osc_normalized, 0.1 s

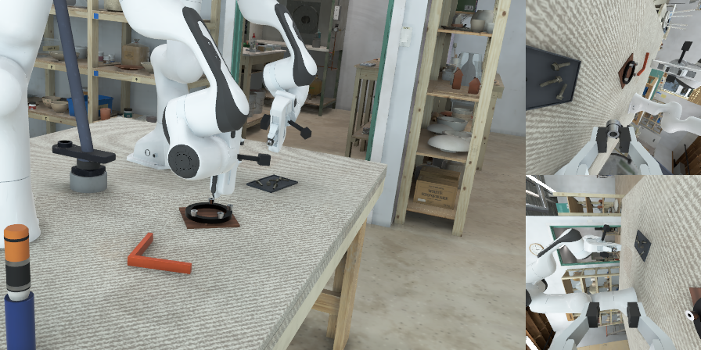R 448 -3 187, 0 99 -13, 0 -13 -99, 30. L 411 341 146, 0 -84 -54, 17 -53 83, 13. Camera 952 -1217 528, -32 90 -29, 93 36 9

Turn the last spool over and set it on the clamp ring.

[-0.013, 0.085, 0.006, 0.053, -0.005, 0.001, 0.17, 0.017, -0.140, 0.026, -0.082, -0.026, -0.011, 0.75]
